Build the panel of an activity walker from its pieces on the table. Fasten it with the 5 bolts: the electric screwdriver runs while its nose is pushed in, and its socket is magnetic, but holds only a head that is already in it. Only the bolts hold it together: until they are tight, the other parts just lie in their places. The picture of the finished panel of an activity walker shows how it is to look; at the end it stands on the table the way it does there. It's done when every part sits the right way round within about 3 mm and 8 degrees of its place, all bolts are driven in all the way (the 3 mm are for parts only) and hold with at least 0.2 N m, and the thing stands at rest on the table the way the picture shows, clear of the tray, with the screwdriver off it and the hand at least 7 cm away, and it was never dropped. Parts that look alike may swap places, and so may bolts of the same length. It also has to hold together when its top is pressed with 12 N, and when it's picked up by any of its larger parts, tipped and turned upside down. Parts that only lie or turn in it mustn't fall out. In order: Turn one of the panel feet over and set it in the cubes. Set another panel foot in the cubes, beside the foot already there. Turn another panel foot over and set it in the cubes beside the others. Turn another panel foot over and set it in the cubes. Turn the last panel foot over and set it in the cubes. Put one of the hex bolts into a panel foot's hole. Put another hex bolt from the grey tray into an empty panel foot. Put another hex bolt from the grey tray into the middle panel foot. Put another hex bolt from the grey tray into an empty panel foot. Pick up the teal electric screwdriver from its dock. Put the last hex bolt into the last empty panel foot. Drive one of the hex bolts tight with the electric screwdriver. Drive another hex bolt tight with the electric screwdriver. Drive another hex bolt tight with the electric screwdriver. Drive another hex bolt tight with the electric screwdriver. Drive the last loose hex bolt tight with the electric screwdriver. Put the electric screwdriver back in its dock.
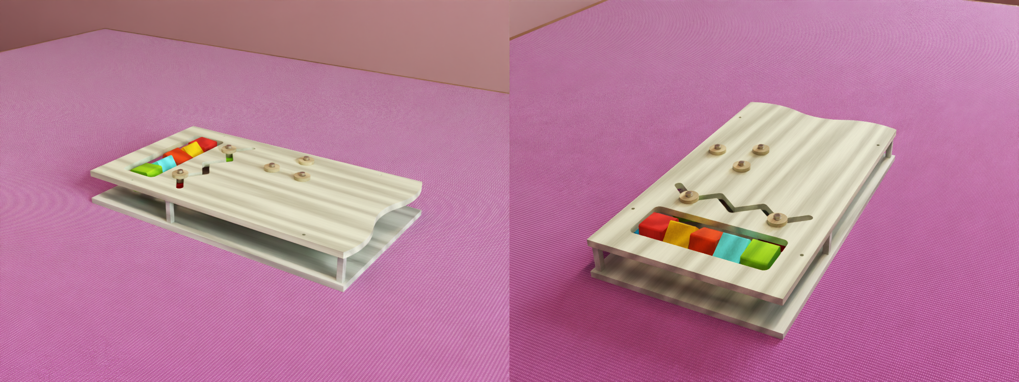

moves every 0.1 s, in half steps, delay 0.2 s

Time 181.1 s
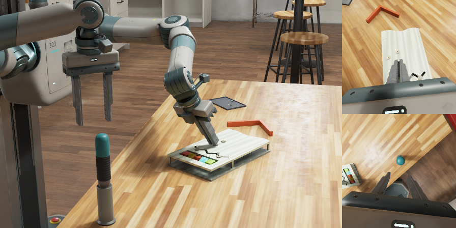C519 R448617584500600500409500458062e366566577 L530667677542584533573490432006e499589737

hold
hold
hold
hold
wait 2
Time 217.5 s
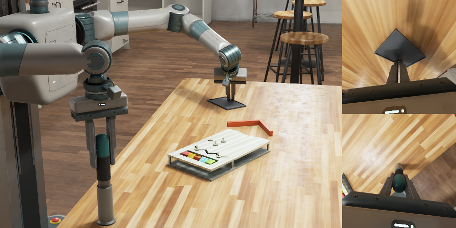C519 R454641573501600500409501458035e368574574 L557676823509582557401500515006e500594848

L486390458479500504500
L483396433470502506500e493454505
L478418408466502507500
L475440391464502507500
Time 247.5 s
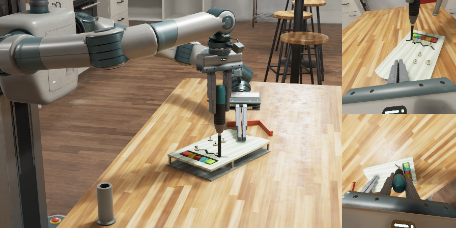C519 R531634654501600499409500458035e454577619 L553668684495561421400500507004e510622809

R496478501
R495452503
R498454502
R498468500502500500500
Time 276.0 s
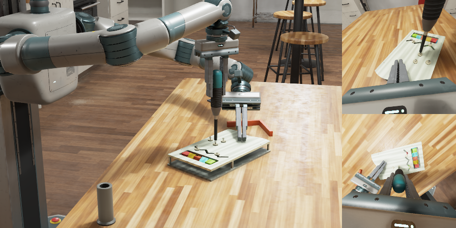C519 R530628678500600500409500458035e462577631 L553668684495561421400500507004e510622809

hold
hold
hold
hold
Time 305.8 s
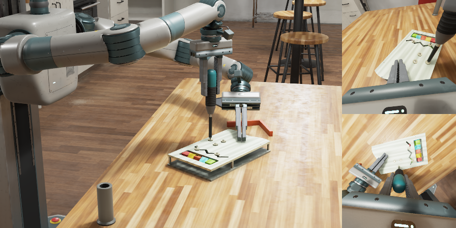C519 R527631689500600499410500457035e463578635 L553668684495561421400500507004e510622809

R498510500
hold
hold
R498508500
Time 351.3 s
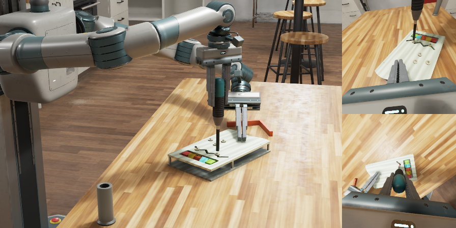C519 R531630658500600500410500457035e456577621 L553668684495561421400500507004e510621809

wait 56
R496498499
hold
R496500499
R496500499
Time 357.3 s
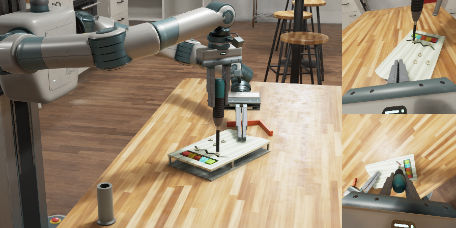C519 R531630658500600500410500457035e456577621 L553668684495561421400500507004e510621809

hold
hold
hold
hold
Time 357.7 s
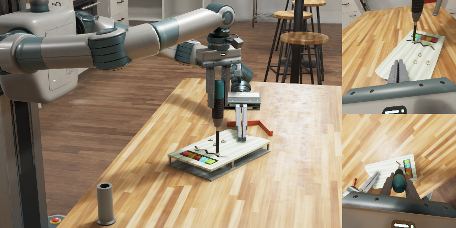C519 R530631658500600500410500457035e455578620 L553668684495561421400500507004e510621809

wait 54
R498496502
hold
hold
R500496502
hold
R498496502
hold
hold
hold
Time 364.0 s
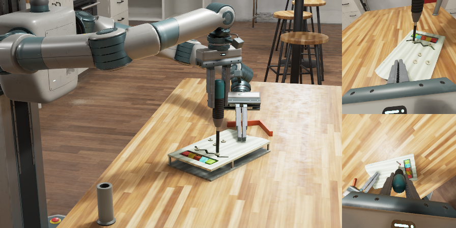C519 R531631659500600500410500457035e456578620 L553668684495561421400500507004e510621809

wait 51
R498498500
R498504500
R498510500
R498514500
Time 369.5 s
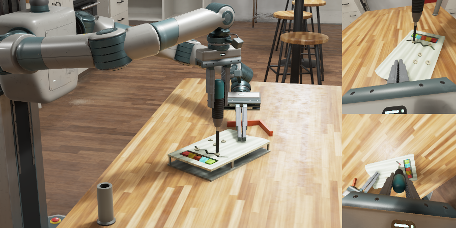C519 R530631659500600500410500457035e456578620 L553668684495561421400500507004e510621809

R498516500
R498512500
R498508500
hold
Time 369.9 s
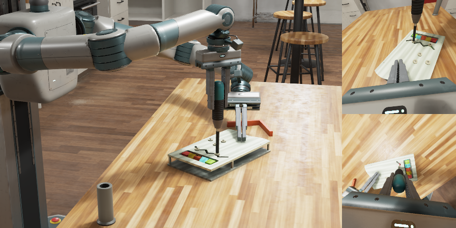C519 R530632659500600500410500457035e456578620 L553668684495561421400500507004e510621809

hold
R498508500
hold
R498510500
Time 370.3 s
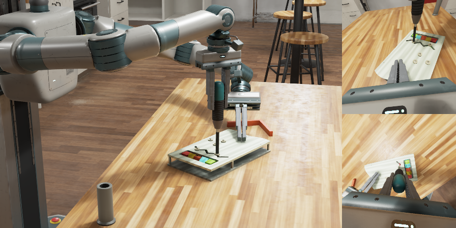C519 R530632659500600500410500457035e456579620 L553668684495561421400500507004e510621809

hold
hold
R498508500
R498510500
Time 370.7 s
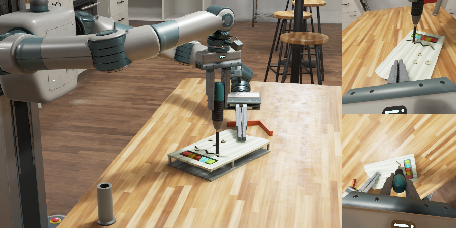C519 R530633659500600500410500457035e456579620 L553668684495561421400500507004e510621809

hold
hold
hold
hold
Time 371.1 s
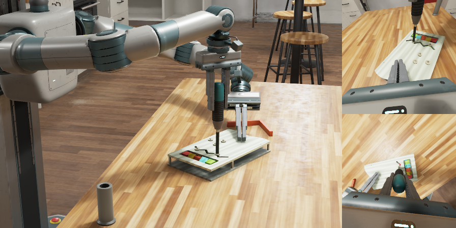C519 R530633659500600500410500457035e456579620 L553668684495561421400500507004e510621809

hold
hold
hold
hold
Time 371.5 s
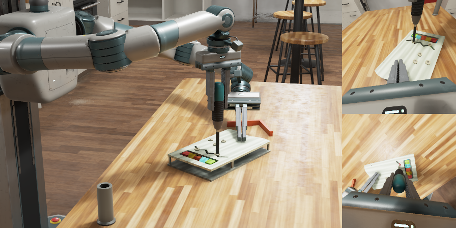C519 R530633659500600500410500457035e456579620 L553668684495561421400500507004e510621809

Re505520503
hold
hold
hold
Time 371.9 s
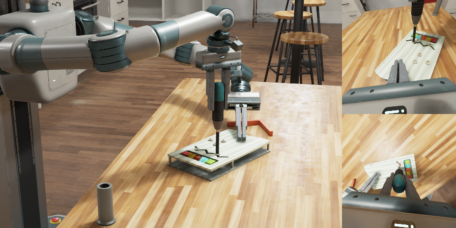C519 R530633659500600500410500457035e456579620 L553668684495561421400500507004e510621809

hold
hold
hold
hold
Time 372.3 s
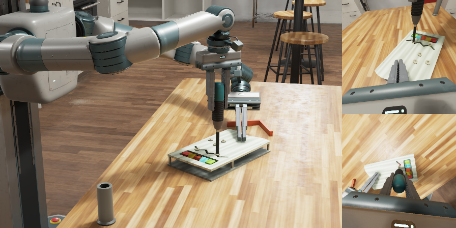C519 R531633659500600500410500457035e456580620 L553668684495561421400500507004e510621809

hold
hold
hold
hold
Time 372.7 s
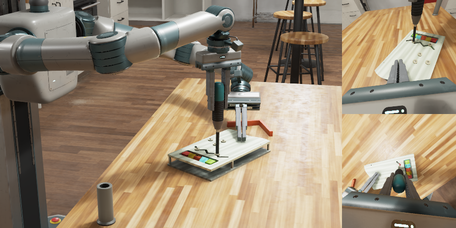C519 R530633659500600500410500457035e456580620 L553668684495561421400500507004e510621809

hold
hold
hold
hold
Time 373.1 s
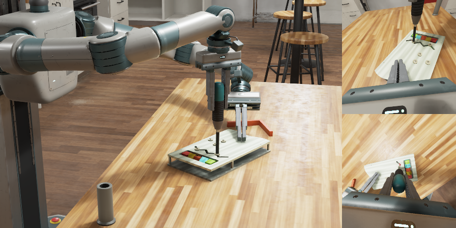C519 R531633659500600500410500457035e456580620 L553668684495561421400500507004e510621809

hold
hold
hold
hold
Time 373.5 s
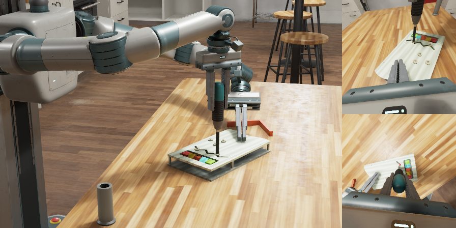C519 R531633659500600500410500457035e456580620 L553668684495561421400500507004e510621809

hold
hold
hold
hold
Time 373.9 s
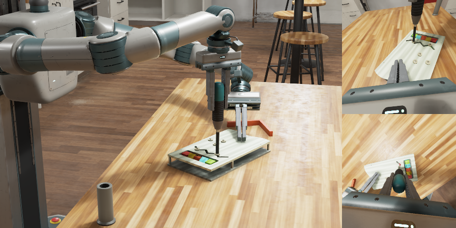C519 R531633659500600500410500457035e456580620 L553668684495561421400500507004e510621809

hold
hold
hold
hold
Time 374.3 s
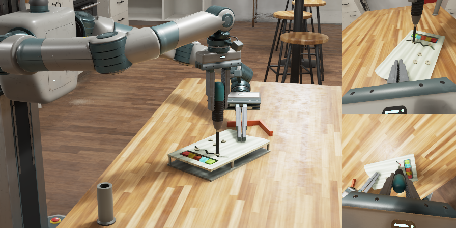C519 R531633659500600500410500457035e456580620 L553668684495561421400500507004e510621809

hold
hold
hold
hold
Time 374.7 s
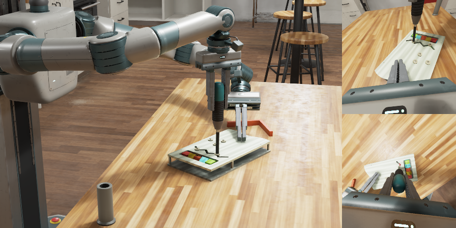C519 R531633659500600500410500457035e456580620 L553668684495561421400500507004e510621809

hold
hold
hold
hold
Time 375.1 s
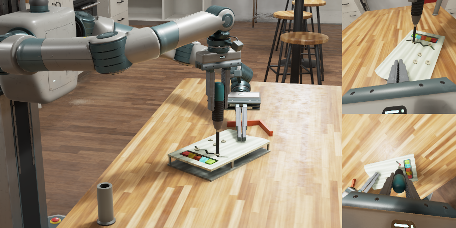C519 R531633659500600500410500457035e456580620 L553668684495561421400500507004e510621809

hold
hold
hold
hold
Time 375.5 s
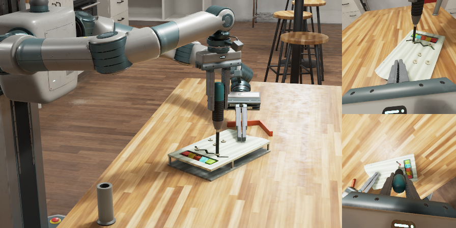C519 R530633659500600500410500457035e456580620 L553668684495561421400500507004e510621809

hold
hold
hold
hold
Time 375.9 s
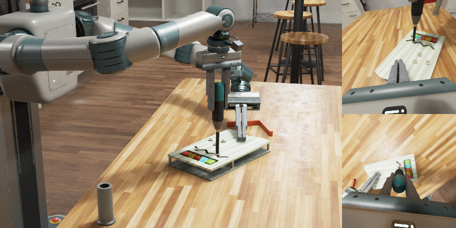C519 R531633659500600500410500457035e456580620 L553668684495561421400500507004e510621809

hold
hold
hold
hold
